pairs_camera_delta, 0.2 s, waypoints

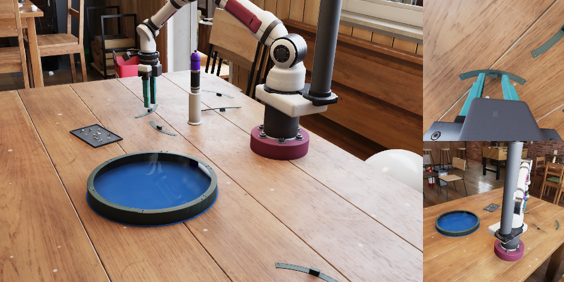R -211 -133 1626, -2 91 41, -40 37 -84, 30. Camera 585, 3 -91 -41

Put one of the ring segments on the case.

position x=-3 y=+14 z=+8 rotation rx=+0.1 ry=+0.0 rz=+0.1
